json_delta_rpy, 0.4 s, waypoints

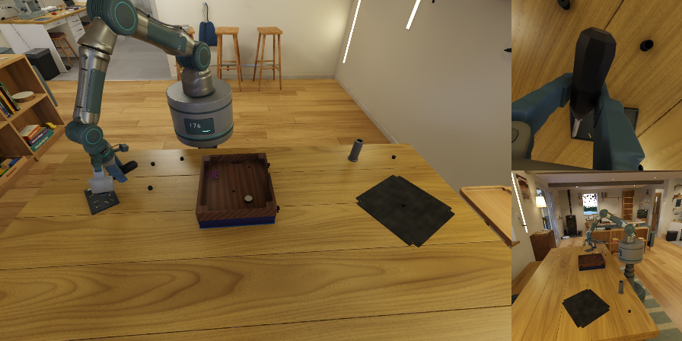R 508 -275 804, -19 6 -98, 93 33 -16, 31. Base. Camera 1226 200 1467, -74 7 -67, 7 100 2

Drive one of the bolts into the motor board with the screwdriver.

{"arm": {"position": {"x": 5.2, "y": 0.0, "z": 5.7}, "rotation": {"roll": 5.9, "pitch": -15.4, "yaw": -8.0}, "grip": 0.00}}
